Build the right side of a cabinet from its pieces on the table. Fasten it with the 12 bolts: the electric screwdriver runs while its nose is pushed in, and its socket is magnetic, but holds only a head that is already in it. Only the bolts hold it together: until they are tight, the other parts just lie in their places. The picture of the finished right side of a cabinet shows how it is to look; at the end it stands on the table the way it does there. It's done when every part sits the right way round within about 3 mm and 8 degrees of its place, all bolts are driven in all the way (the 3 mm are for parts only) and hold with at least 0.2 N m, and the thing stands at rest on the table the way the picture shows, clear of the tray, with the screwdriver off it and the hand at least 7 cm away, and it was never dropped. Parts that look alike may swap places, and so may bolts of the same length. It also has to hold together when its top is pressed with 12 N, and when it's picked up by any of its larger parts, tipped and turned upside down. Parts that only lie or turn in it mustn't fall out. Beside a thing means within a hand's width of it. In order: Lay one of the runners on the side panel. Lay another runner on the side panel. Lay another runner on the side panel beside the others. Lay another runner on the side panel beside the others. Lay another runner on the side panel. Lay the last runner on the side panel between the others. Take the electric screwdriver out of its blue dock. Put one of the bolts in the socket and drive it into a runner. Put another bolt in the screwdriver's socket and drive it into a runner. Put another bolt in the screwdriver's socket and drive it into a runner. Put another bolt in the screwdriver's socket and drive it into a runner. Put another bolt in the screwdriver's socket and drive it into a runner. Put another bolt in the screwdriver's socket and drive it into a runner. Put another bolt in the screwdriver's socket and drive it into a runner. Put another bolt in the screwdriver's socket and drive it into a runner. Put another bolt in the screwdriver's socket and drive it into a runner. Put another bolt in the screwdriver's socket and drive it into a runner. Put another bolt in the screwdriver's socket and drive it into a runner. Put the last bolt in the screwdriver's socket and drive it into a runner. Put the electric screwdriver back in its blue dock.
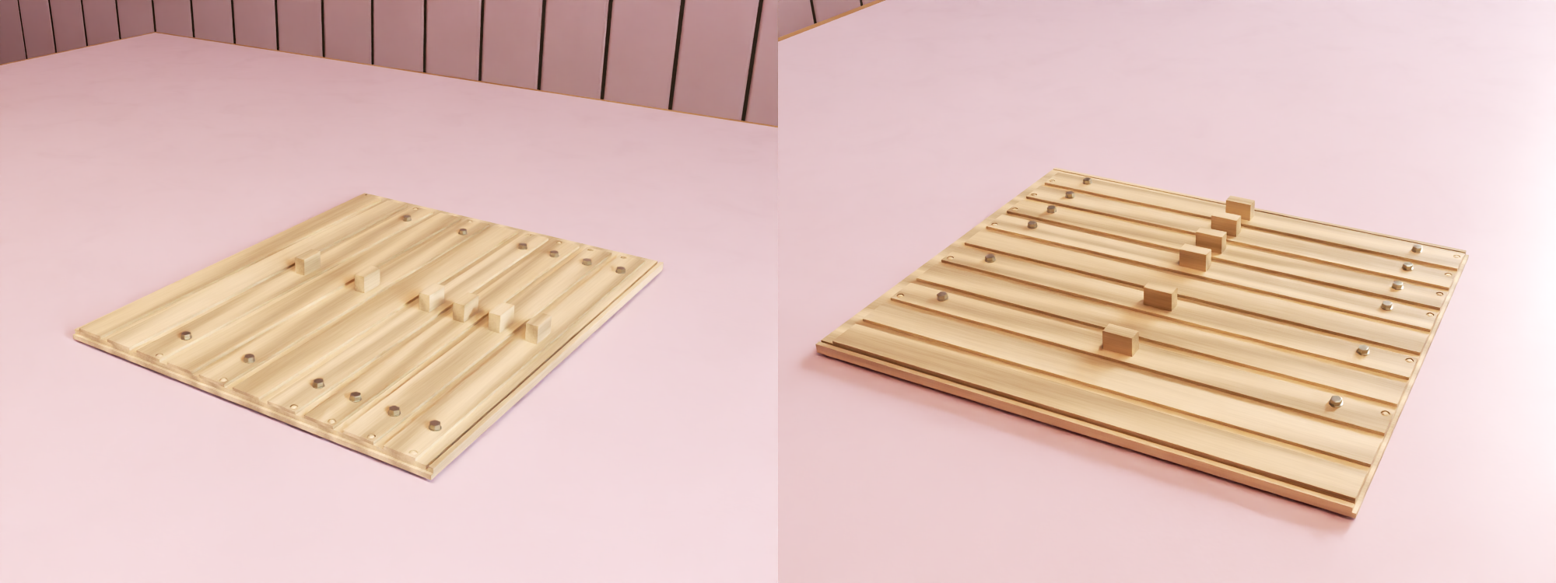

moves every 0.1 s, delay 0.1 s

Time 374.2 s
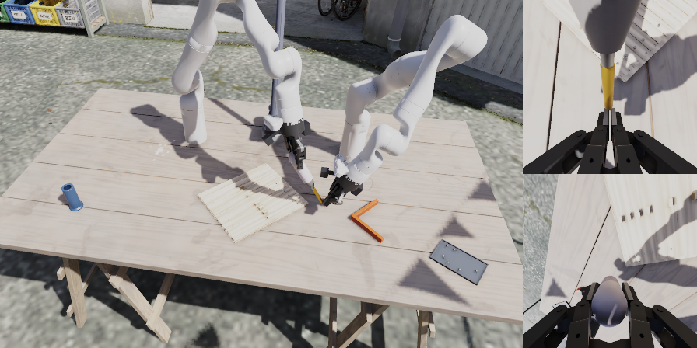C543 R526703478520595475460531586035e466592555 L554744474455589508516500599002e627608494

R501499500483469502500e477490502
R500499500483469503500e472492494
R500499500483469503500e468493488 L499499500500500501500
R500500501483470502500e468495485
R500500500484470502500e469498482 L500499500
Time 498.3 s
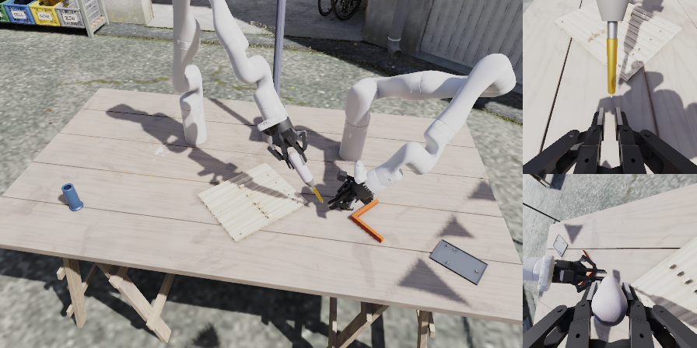C543 R526703478545579458413550502035e446587549 L558745473433574511516500599014e663636497

hold
hold
hold
hold
hold
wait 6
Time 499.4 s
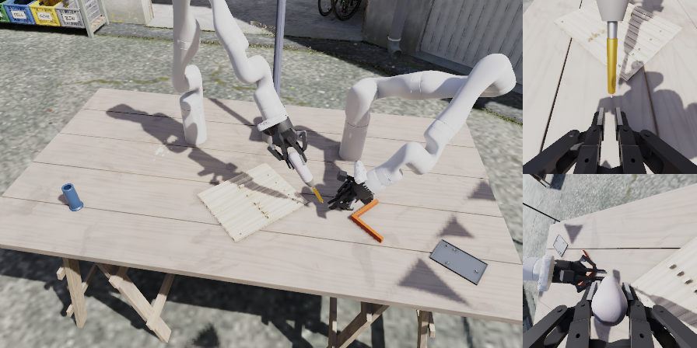C543 R526703478545579458413550502035e446587549 L558745473433574511516500599014e663636497

hold
L501499499500500500497
R499498500 L503498498499501500500
R495497499 L508496495498501499500
R489495497501501500500 L514493492497502497500
R481495493501501501500 L522491487496504496500
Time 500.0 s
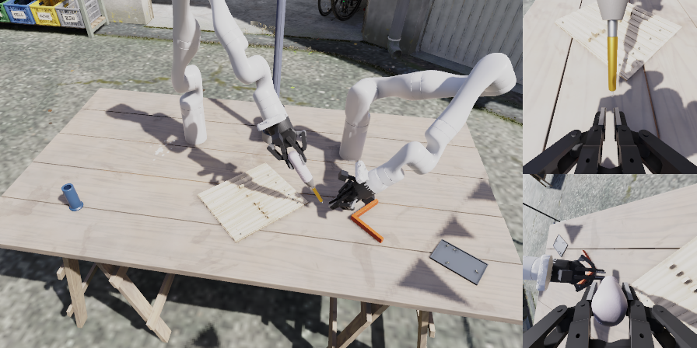C543 R525702477544579458413550502035e444587549 L560744471434574510517502598011e663634500

R472495489501502502500 L530491481495506495500
R462496485502503503500 L538493476494507494500
R456496481503503504500 L542495473493508493500
R452497479503503504500 L544499471493509492500
R450499479502504504500 L545500471493510491500
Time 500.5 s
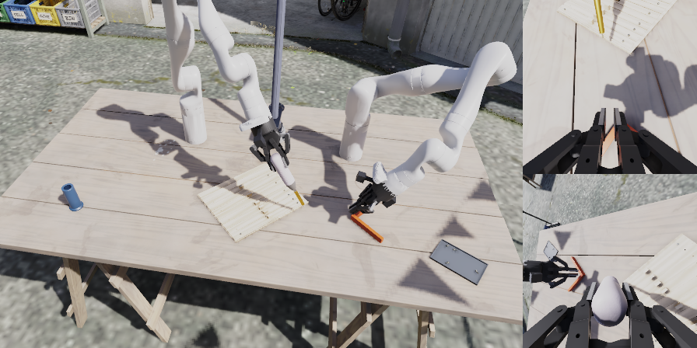C543 R507700470538583459411544508035e432586548 L579740460443582509529510595011e664631505

R449501480502504504500 L546501471494510491500
R450500479502504504500 L547500472494510491500
R450500479502504504500 L547501473494510492500
R451500481502504504500 L546501473494510492500
R454501483502503504500 L546503472495510491500
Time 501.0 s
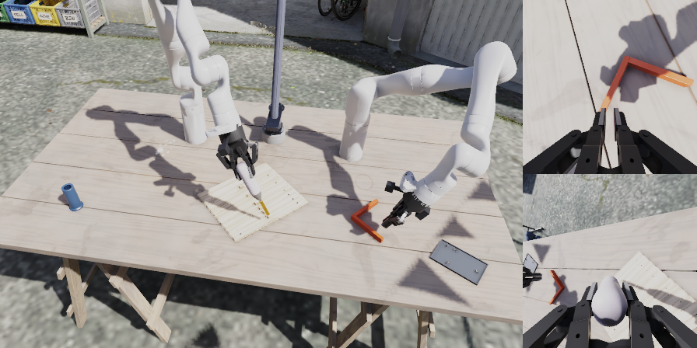C543 R480700460528587460408537515035e421586546 L603740445457590507548516586011e665632504

R461503484502503504500 L545504472495510491500
R470506488501503503500 L545505472495510491500
R480506492500502502500 L545505471495510491500
R488505496500501501500 L545506471496511491500
R495502499 L546507473496511490500
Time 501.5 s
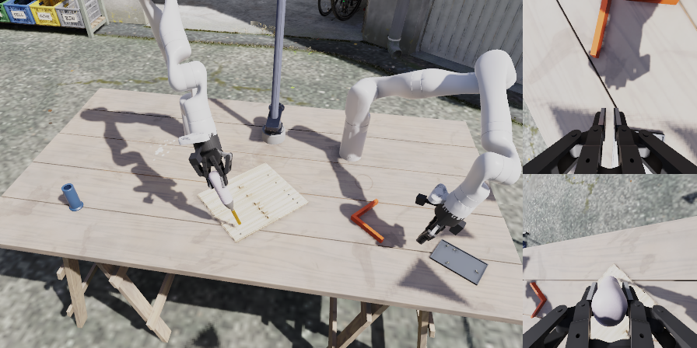C543 R464703453522589461407532520035e417588543 L627741430473596505565515575011e664637498

R498501500 L546507473496511490500
L546505472497510491500
L544507472498510491500
L543506473497511491500
L539508476497510491500
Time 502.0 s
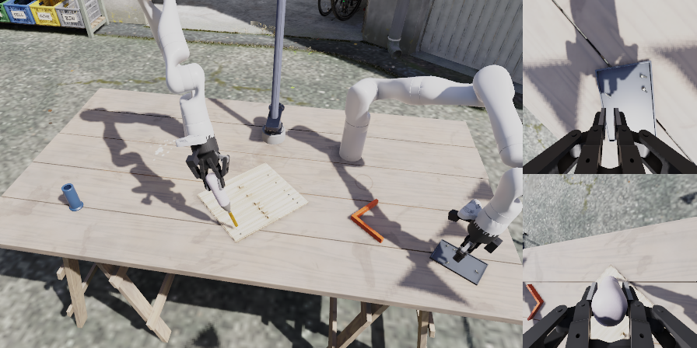C543 R463704453522590461407531521035e417588543 L651744416489599503580507560011e661645489

L534509480498508492500e497518486
L525510484499506494500
L517509489499504496500
L509507493
L504505496499501498500
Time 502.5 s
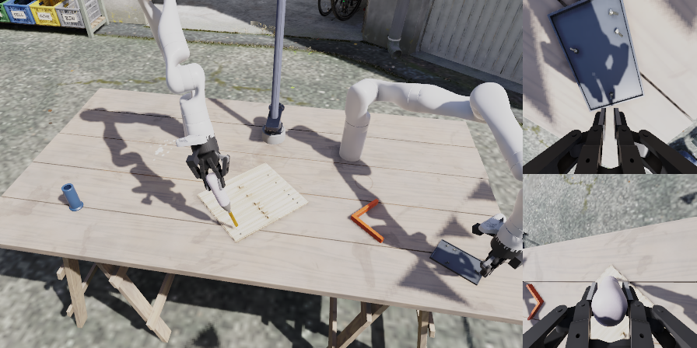C543 R463704453522590461407531520035e417588543 L665749408498600502587501550011e660652484

L501502498
L500500499
L500499499500500500500
hold
hold
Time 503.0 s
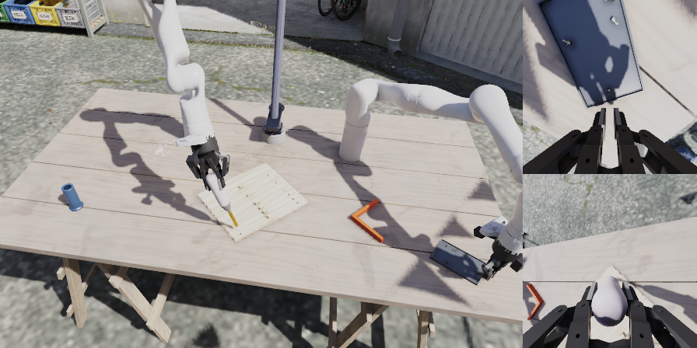C543 R463704453522590461407531520035e417588543 L666749407500600501587500549011e660653483

hold
hold
hold
hold
hold
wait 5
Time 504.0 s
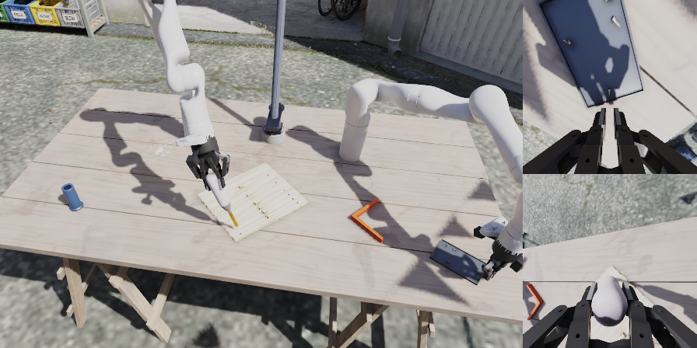C543 R463704453522590461407531520035e417588543 L666749407500600501587500549011e660653483

hold
hold
R500499501
R499502502 L499500502
R498505504 L497501505500501500500
R497506504 L495501509
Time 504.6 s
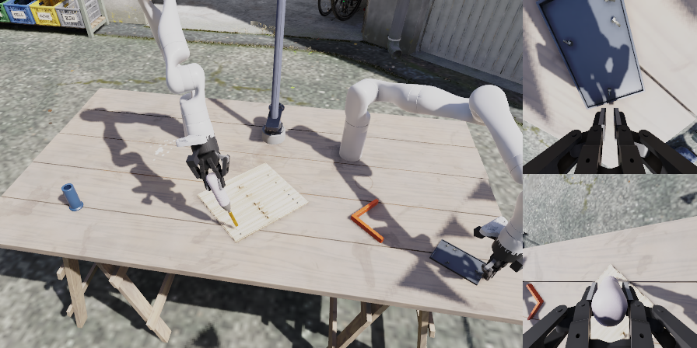C543 R463705453522590461407531520035e417588543 L666750408499600501587500549011e660652484

R498505503 L493502512500502500500
R499503502 L492502515500502500500
R500503501 L492504515500502500500
R500501499 L494504511500502500500
R500501499 L497505507
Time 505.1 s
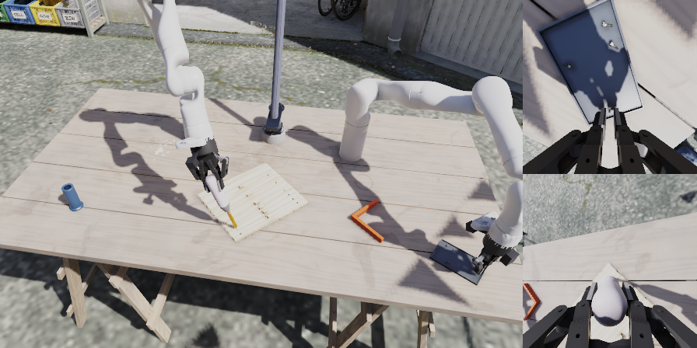C543 R462707455522590461407531520035e417588542 L662751414500600501589499546011e663647489

R500500499 L498506503
R500500500 L499505500
R500500500500500501500 L499504500
L500503500
R505499500501500503500
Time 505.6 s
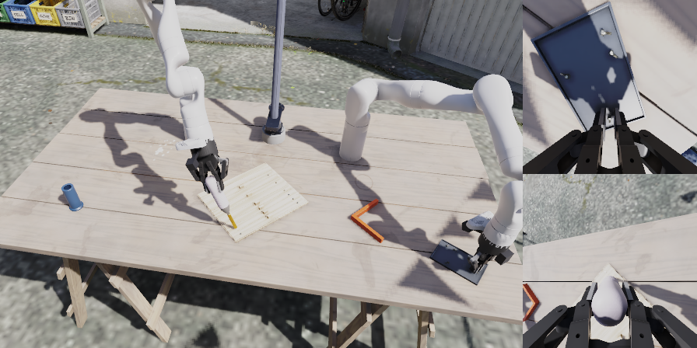C543 R462708454521590461407531520035e418588541 L661753415500600501589500545011e663648489

R509497499501500506500
R515495499501500510500e533499498
R518496499501500512500
R520497498502500513500
R521498498502500513500
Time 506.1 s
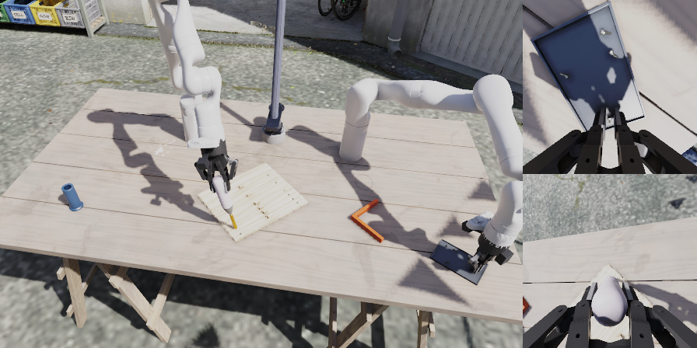C543 R469707453508593463404517521035e432589539 L661753415500600501589500545011e663648489

R518499498501500511500
R515500499501500509500
R509500499501500505500
R505501500500500503500
R502501500500500501500
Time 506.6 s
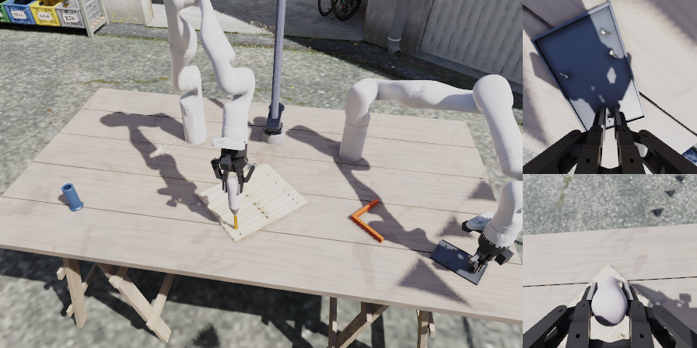C543 R477707452493593465402501521035e442592536 L661753415500600501589500545011e663648489

R501501500
hold
hold
hold
hold
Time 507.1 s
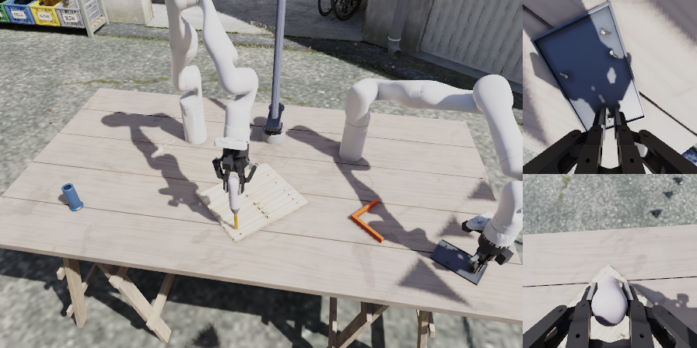C543 R477707452492593465402500521035e442592535 L661753415500600501589500545011e663648489

L499501500500500500495
R500503500 L499501500500500500495
R500505500 L499501500500500500495
R500506500
R500506500
R500506500
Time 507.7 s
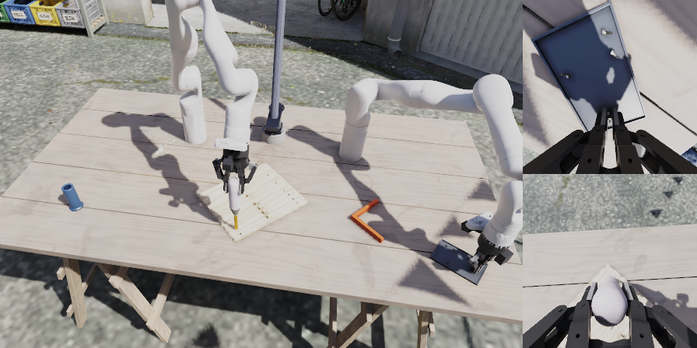C543 R477708452492593465402500521035e443592535 L661753415500600501589500545006e663648489

hold
R500506500 L500500500
L500497500
L500492500
L501487499
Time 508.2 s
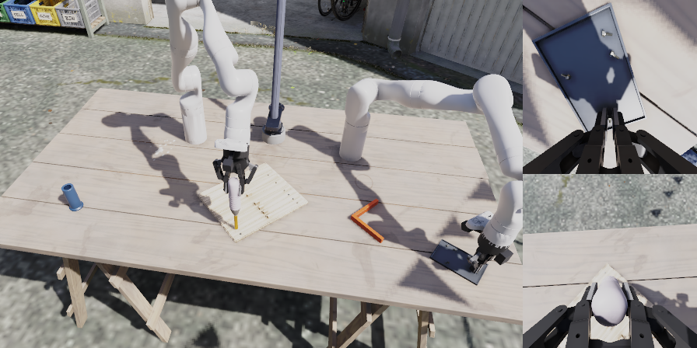C543 R477708452492593465402500521035e443592535 L661752415500600501589500545006e663647490

L501485499
L500487500
L500490500
R500506500 L501494499
hold
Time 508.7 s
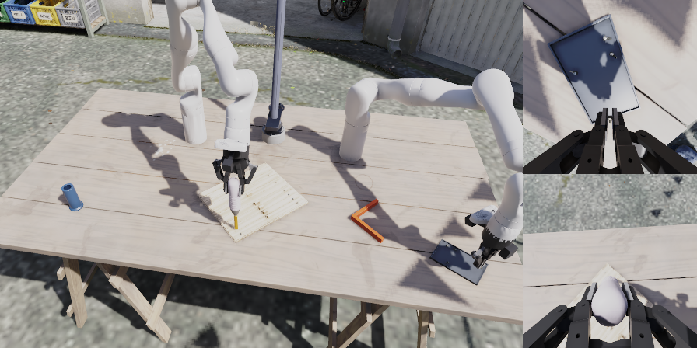C543 R477708452492593465402500521035e443593535 L661746415500600501589500545006e662644490

hold
hold
hold
hold
hold
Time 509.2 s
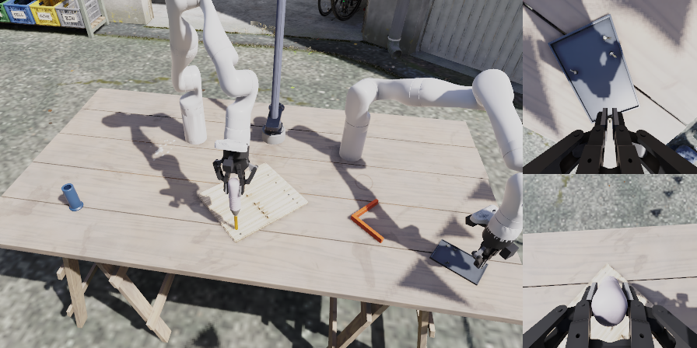C543 R477708452492593465402500521035e443593535 L661746415500600501589500545006e662644490

hold
hold
hold
hold
hold
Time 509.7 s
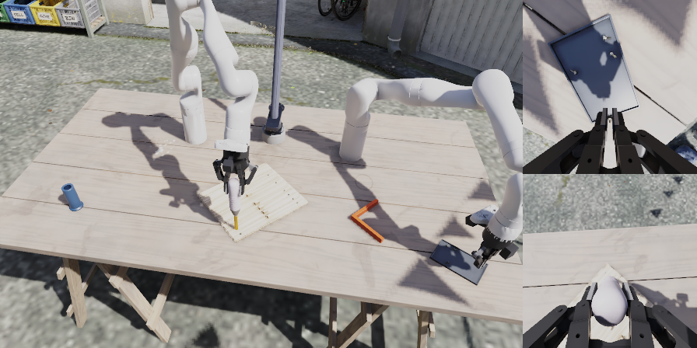C543 R477708452492593465402500521035e443593534 L661746415500600501589500545006e662644490

hold
hold
hold
hold
hold
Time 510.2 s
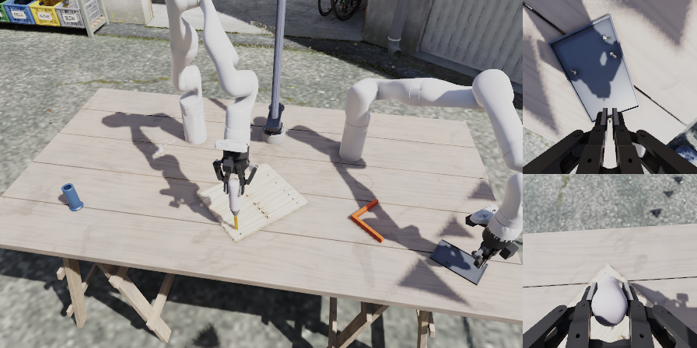C543 R477708452492593465402500521035e443593534 L661746415500600501589500545006e662644490

hold
hold
hold
hold
hold
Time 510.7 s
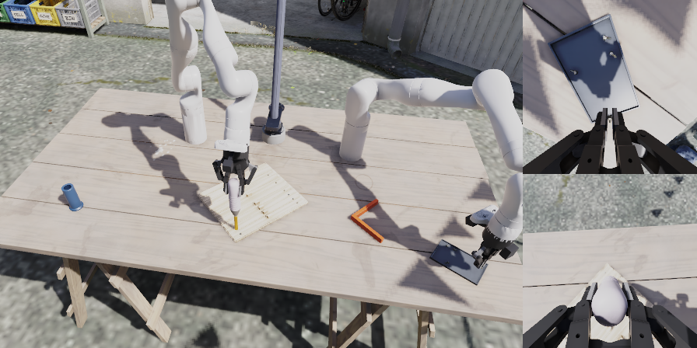C543 R477708452492593465402500521035e443593534 L661746415500600501589500545006e662644490

hold
hold
hold
hold
hold
hold
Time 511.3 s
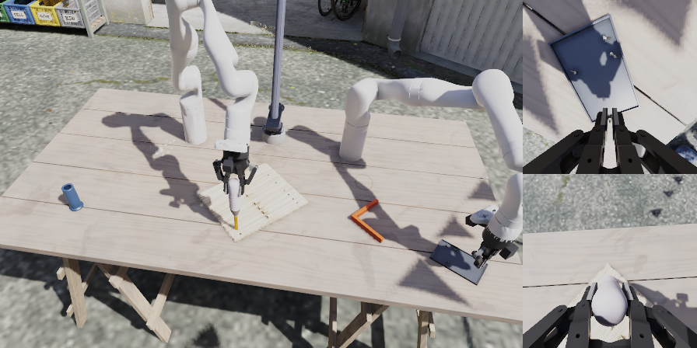C543 R477709452492593465402500521035e443593534 L661746415500600501589500545006e662644490

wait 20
R500502500 L498501501
R500499500 L496501503
R498498500500500498500 L494503505
R496499501499500497500 L492504506
R493500501499500495500 L490508507
